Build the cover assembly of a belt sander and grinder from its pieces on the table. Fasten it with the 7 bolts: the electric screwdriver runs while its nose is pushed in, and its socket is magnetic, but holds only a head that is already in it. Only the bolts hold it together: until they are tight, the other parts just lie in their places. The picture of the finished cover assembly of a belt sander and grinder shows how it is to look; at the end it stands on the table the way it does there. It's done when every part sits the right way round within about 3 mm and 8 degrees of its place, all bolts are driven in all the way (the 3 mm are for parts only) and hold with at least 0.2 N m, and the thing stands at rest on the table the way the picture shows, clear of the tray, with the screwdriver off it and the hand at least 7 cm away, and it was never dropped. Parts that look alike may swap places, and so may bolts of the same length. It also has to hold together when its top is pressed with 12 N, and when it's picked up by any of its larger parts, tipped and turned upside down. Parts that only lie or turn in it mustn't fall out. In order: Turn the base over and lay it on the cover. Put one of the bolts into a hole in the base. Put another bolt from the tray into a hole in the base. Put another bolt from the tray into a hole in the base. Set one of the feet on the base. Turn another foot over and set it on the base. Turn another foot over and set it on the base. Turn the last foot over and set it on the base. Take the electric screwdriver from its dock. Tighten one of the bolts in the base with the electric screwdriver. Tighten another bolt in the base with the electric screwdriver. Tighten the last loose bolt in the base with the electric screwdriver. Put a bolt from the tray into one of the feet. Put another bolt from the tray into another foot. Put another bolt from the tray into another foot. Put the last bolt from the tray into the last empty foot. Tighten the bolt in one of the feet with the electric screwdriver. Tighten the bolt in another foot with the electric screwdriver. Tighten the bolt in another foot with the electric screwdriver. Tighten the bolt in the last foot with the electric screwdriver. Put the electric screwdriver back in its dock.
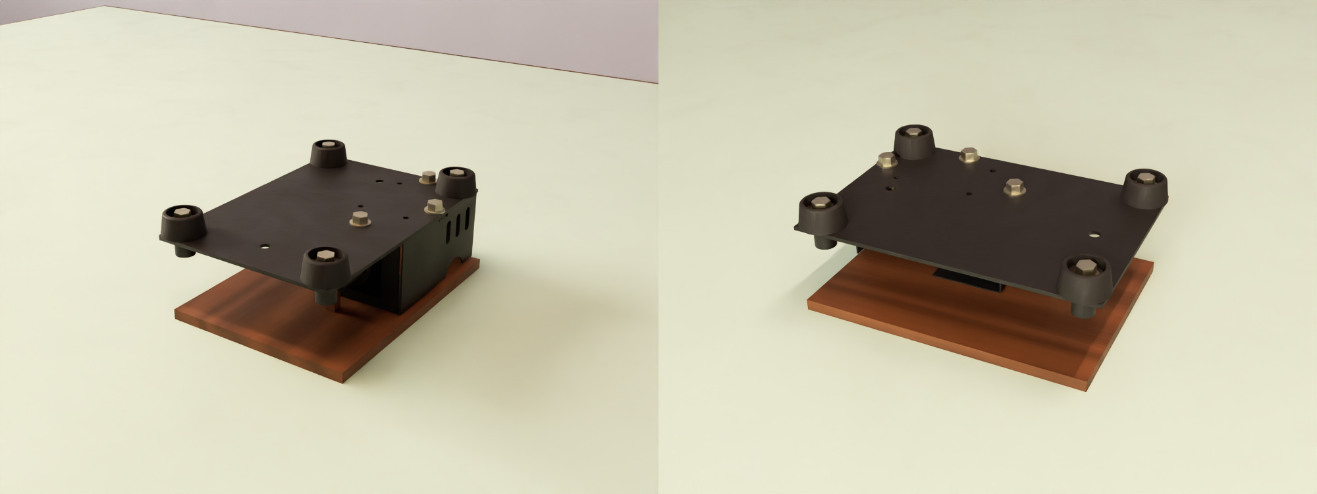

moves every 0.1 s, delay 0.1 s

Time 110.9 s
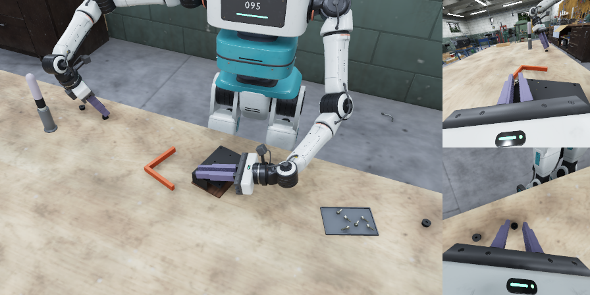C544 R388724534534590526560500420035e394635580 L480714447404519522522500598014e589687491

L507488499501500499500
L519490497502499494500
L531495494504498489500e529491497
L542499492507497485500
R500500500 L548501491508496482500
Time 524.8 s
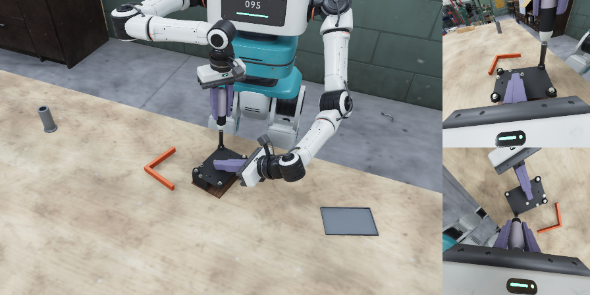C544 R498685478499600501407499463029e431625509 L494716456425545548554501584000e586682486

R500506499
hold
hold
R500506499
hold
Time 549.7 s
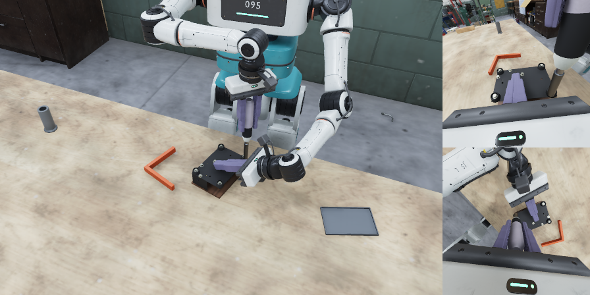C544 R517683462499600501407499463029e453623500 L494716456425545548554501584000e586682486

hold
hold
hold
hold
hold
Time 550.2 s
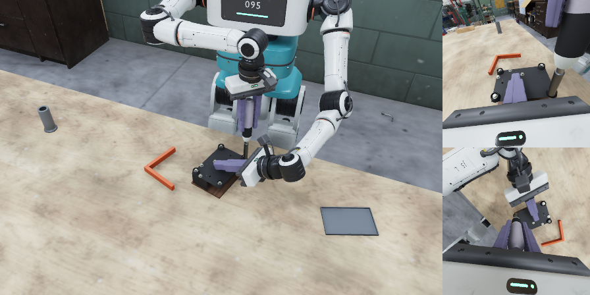C544 R517684462499600501407499463029e453623500 L494716456425545548554501584000e586682486

hold
R500497499
R500493498
R500490499
R498491504
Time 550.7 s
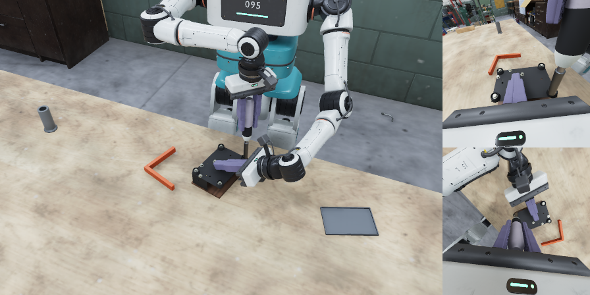C544 R517682462499600501407500463029e454622500 L494716456425545548554501584000e586682486

R495493511
R491493518
R491493519
R493495516
R496497510
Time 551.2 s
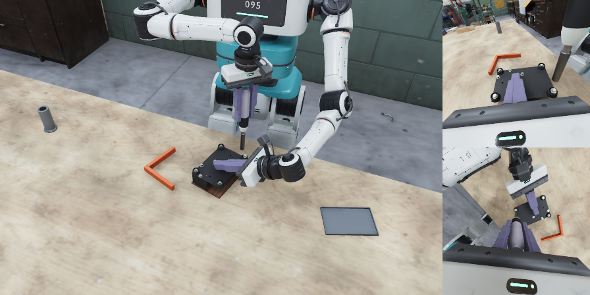C544 R514678469499600500407499463029e448620502 L494716456425545548554501584000e586682486

hold
R499499500
hold
hold
hold
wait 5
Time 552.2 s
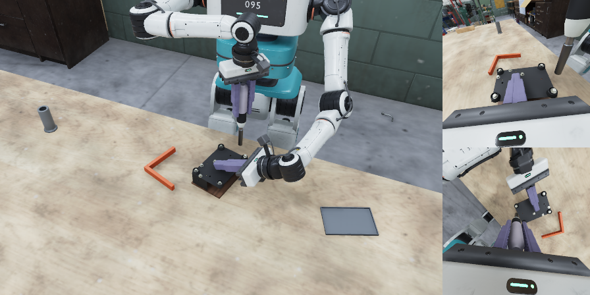C544 R513678471499600501407500463029e446620502 L494716456425545548554501584000e586682486

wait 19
R501500499
R504502496
R508504492
R511505489
R512505488
R511506489
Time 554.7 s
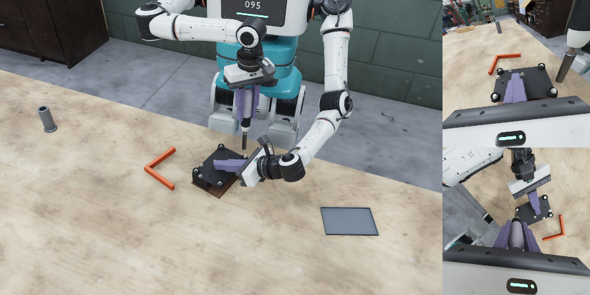C544 R517679468499600501407500463029e450621501 L494716456425545548554501584000e586682486

R509506491
R505506494
R501506498
R499505499
R498502499
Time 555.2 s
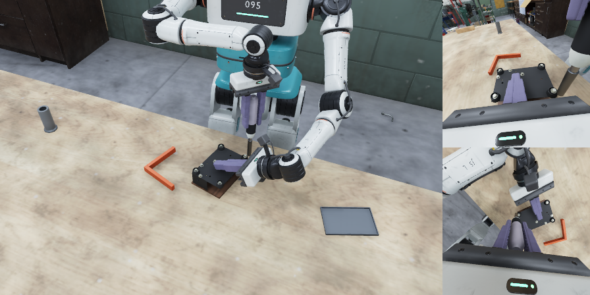C544 R520683465499600501407499463029e455622500 L494716456425545548554501584000e586682486

R497500500
R497499500
R497499499
R497500499
hold
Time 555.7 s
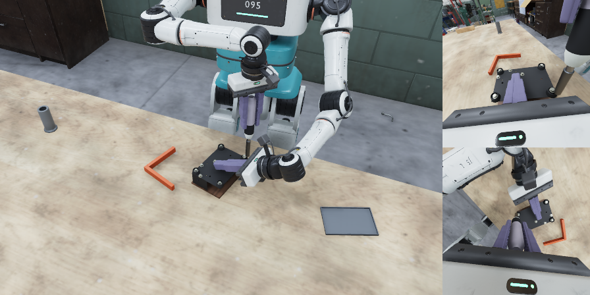C544 R519683465499600501407500463029e454623500 L494716456425545548554501584000e586682486

hold
hold
hold
hold
hold
hold
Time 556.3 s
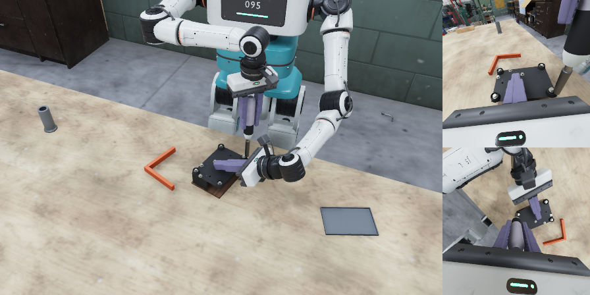C544 R518683465499600501407500463029e453623500 L494716456425545548554501584000e586682486

hold
R500497500
R501492500
R498488503
R492489510
R487491514
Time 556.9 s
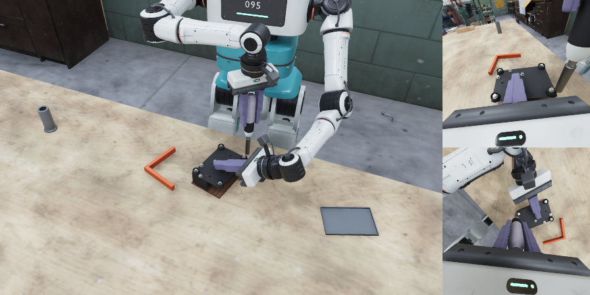C544 R518681466499600501407500463029e453621500 L494716456425545548554501584000e586682486

R487493514
R491495511
R496498505
hold
hold
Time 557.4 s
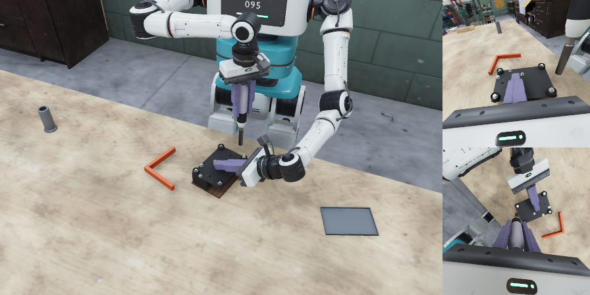C544 R513678472499600501407500463029e446620502 L494716456425545548554501584000e586682486

hold
hold
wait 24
R501501495
R502503489
R504506484
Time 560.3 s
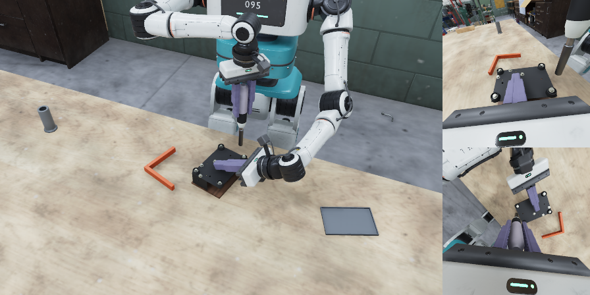C544 R513678471499600501407500463029e447620502 L494716456425545548554501584000e586682486

R505506483
R504505487
R502504492
R500504496
hold
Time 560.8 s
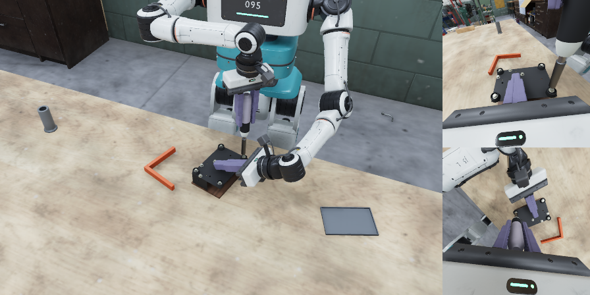C544 R515681464499600501407500463029e451622501 L494716456425545548554501584000e586682486

R500502499
R500502499
R500502500
R500502500
R500502500
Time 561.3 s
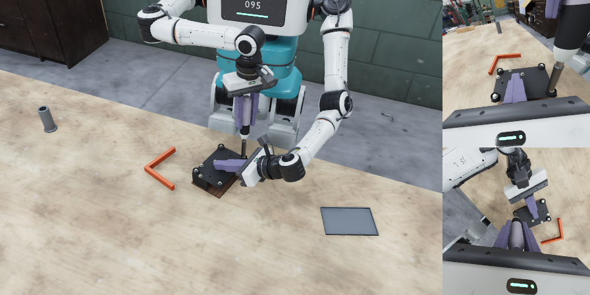C544 R516682464499600501407500463029e451622501 L494716456425545548554501584000e586682486

R500503500
R501504501
hold
R500505501
R500505500
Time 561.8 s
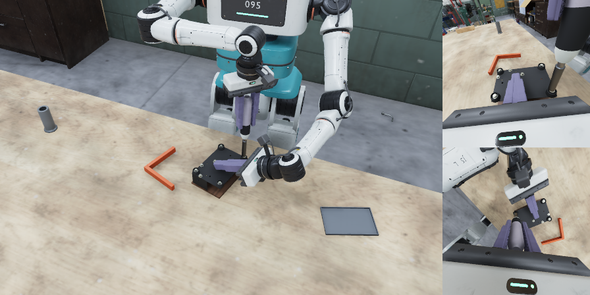C544 R516683464499600501407499463029e451623500 L494716456425545548554501584000e586682486

R500505500
R500505500
R500506500
hold
R498505500
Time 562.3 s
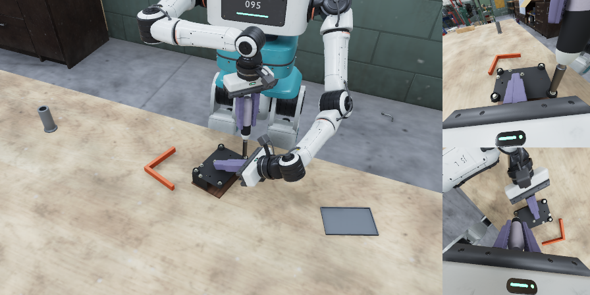C544 R516683464500600501407500463029e451623501 L494716456425545548554501584000e586682486

hold
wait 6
R498501500
R498495500
R498491500
R500487500
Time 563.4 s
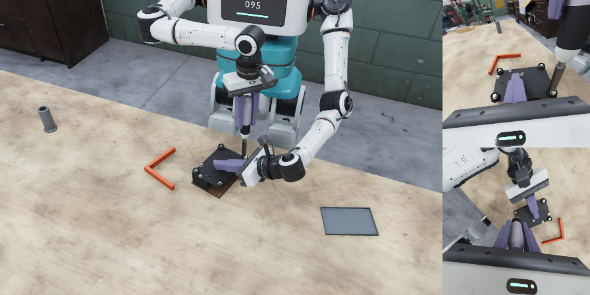C544 R516683465500600501407500463029e451623501 L494716456425545548554501584000e586682486

R499487504
R495491510
R493496515
R493498516
R495499511
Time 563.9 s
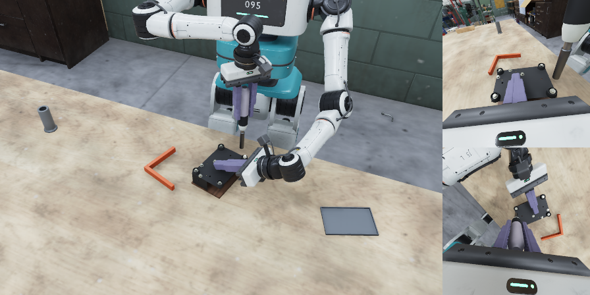C544 R514678470499600501407499463029e448620502 L494716456425545548554501584000e586682486

R497499504
hold
hold
hold
hold
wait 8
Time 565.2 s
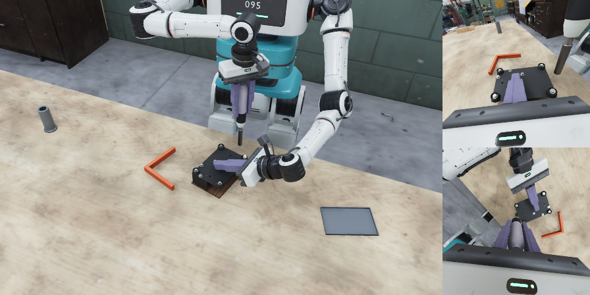C544 R513678472499600501407500463029e446620502 L494716456425545548554501584000e586682486

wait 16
R502501496
R505503490
R508505486
R510505484
R510505483
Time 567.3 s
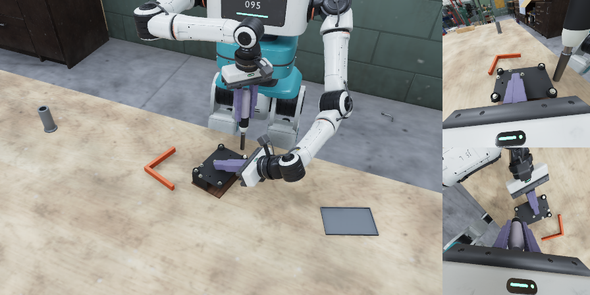C544 R515679468499600501407500463029e449621501 L494716456425545548554501584000e586682486

R509505484
R506506489
R503507494
R500505498
R498503501
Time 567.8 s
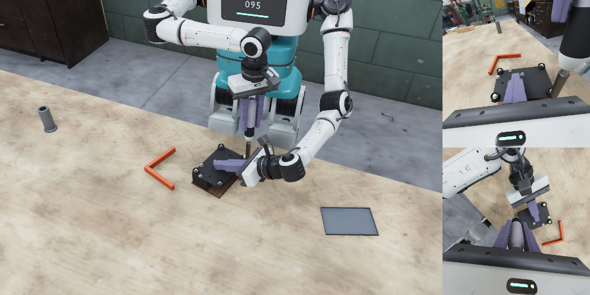C544 R519683462499600501407499463029e455622500 L494716456425545548554501584000e586682486

hold
R498500501
R498500501
R498499502
R499499501
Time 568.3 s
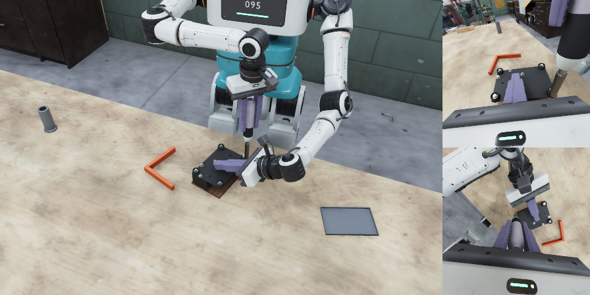C544 R518683462499600501407500463029e454623500 L494716456425545548554501584000e586682486

hold
hold
hold
hold
hold
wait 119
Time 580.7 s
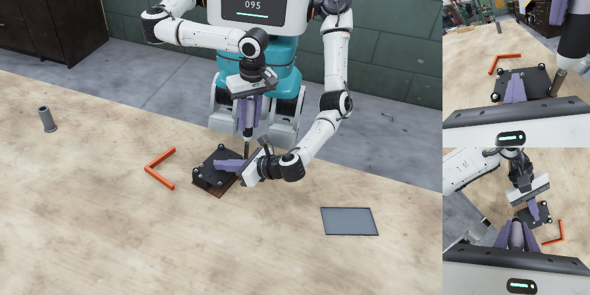C544 R518683463499600501407500463029e454623500 L494716456425545548554501584000e586682486

hold
hold
hold
hold
hold
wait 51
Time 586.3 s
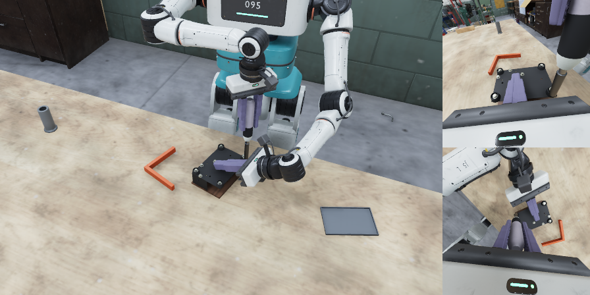C544 R518683463499600501407500463029e454623500 L494716456425545548554501584000e586682486

hold
hold
hold
hold
hold
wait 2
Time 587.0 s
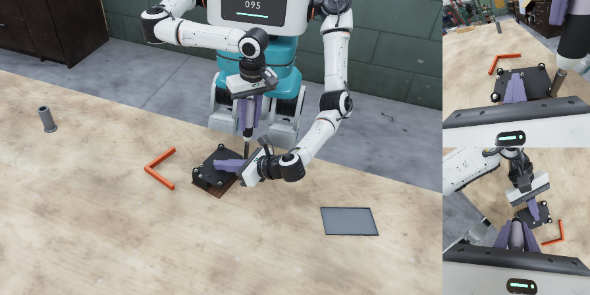C544 R518683463499600501407500463029e454623500 L494716456425545548554501584000e586682486

R500498499
R500494499
R499491501
R496493507
R493495513
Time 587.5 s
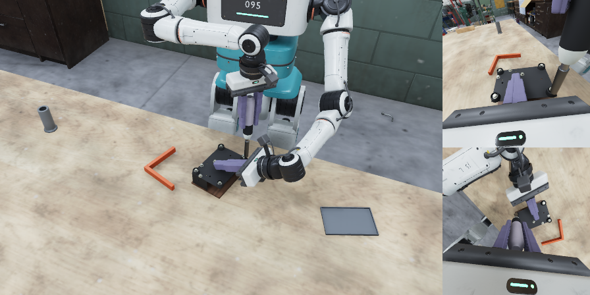C544 R517681463499600501407500463029e454621500 L494716456425545548554501584000e586682486

R491498514
R492499512
hold
hold
hold
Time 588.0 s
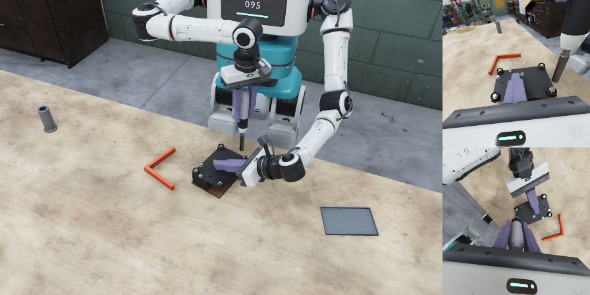C544 R514680469499600501407500463029e448621502 L494716456425545548554501584000e586682486

R499500500
hold
hold
hold
hold
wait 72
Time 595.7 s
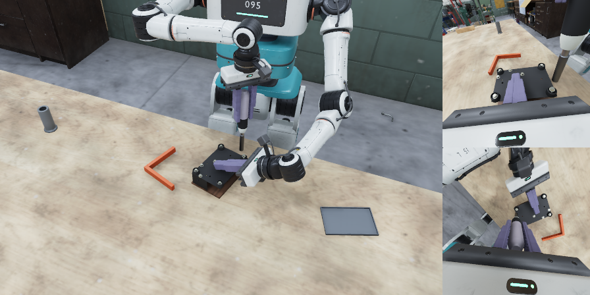C544 R514680469499600501407500463029e448621502 L494716456425545548554501584000e586682486

hold
R501499496
R503500491
R504500489
R503501491
R501501494
hold
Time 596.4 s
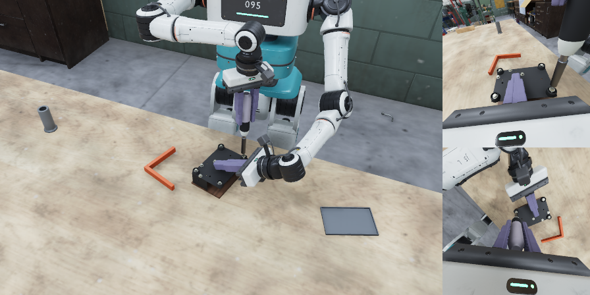C544 R515680465499600501407500463029e451621501 L494716456425545548554501584000e586682486

R501501499
hold
R500501500
R500501500
R500501499
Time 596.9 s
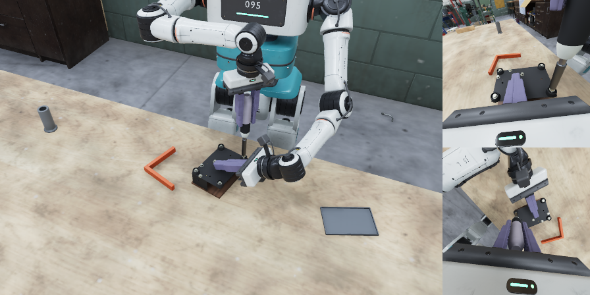C544 R516681465499600501407500463029e451622501 L494716456425545548554501584000e586682486

hold
hold
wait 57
R499500500
R499501500
R500501500
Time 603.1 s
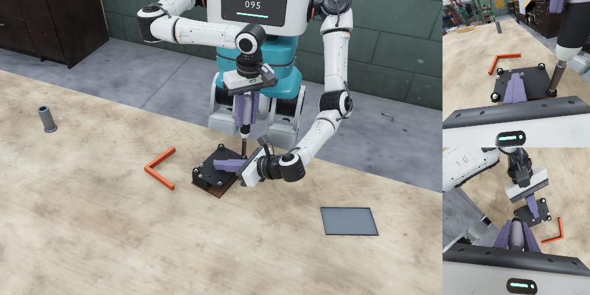C544 R516682465499600501407500463029e451622501 L494716456425545548554501584000e586682486

R500501500
R500501500
R500502499
R500503499
R499504500
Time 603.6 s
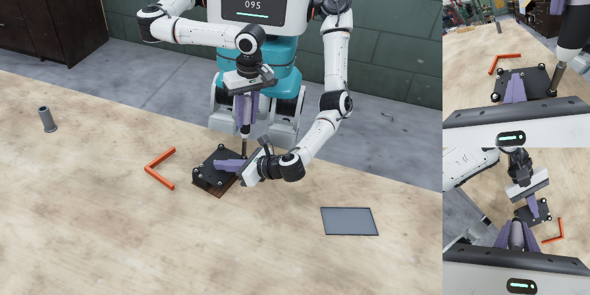C544 R516682465499600501407500463029e451622501 L494716456425545548554501584000e586682486

R499504500
R499504499
R499504499
R499505500
R499505500
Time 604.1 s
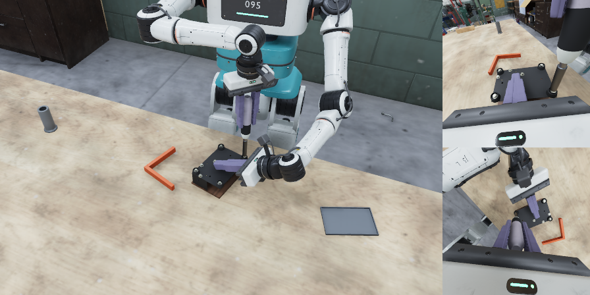C544 R516682465500600501407500463029e451622501 L494716456425545548554501584000e586682486

hold
R498505499
hold
hold
hold
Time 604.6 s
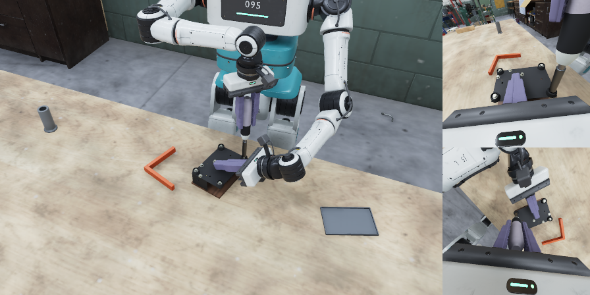C544 R516683465499600501407500463029e451623501 L494716456425545548554501584000e586682486

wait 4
R499505499
R500506499
R500506499
R500506500
hold
R499506500
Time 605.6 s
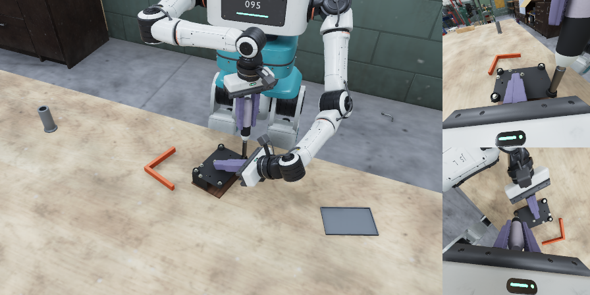C544 R516684465499600501407500463029e451623500 L494716456425545548554501584000e586682486

hold
hold
hold
hold
R500506500
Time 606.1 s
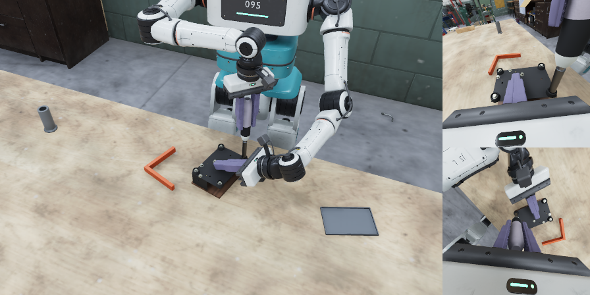C544 R516684465499600501407500463029e451623500 L494716456425545548554501584000e586682486

hold
R499506500
hold
R499506499
hold
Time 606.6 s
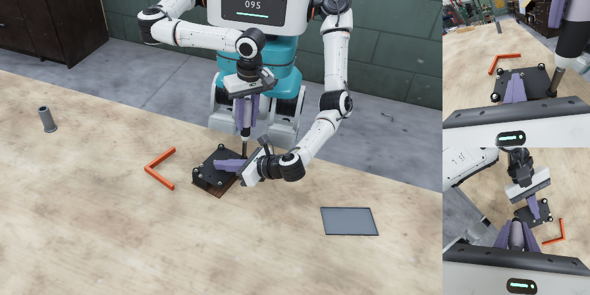C544 R516685465499600501407500463029e451623501 L494716456425545548554501584000e586682486

hold
R499506500
hold
hold
R499506499
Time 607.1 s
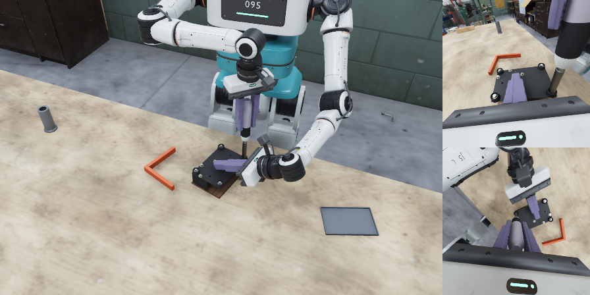C544 R516685465499600501407500463029e451624500 L494716456425545548554501584000e586682486

hold
R499506500
hold
R500506500
hold
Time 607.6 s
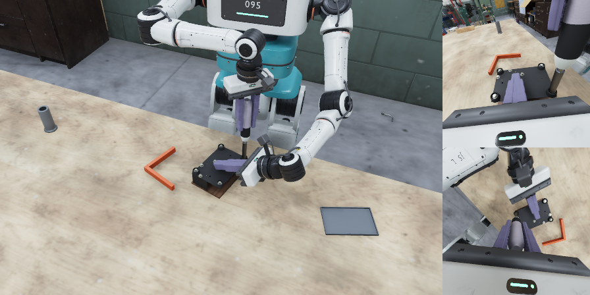C544 R516685465499600501407500463029e451624501 L494716456425545548554501584000e586682486

hold
R499506499
hold
hold
hold
